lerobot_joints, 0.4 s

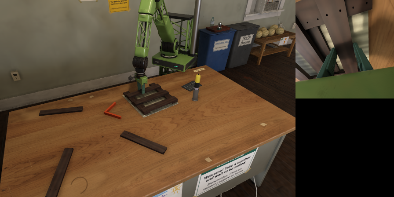R joints -8 38 122 0 19 -146, 715 96 41, 1 0 -100, -44 -90 0, 47. Torso joints 569. Base. Camera 1825 845 876, -70 -44 -56, -52 85 -1
{"j1.pos": -8.3, "j2.pos": 38.5, "j3.pos": 122.2, "j4.pos": 0.0, "j5.pos": 19.0, "j6.pos": -145.6, "grip.pos": 45, "t1.pos": 569.4, "forward.pos": 0.0, "left.pos": 0.0, "turn_left.pos": 0.0}

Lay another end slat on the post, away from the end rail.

{"j1.pos": -8.3, "j2.pos": 38.7, "j3.pos": 122.2, "j4.pos": 0.2, "j5.pos": 18.9, "j6.pos": -146.2, "grip.pos": 60, "t1.pos": 569.5, "forward.pos": 0.0, "left.pos": 0.0, "turn_left.pos": 0.0}
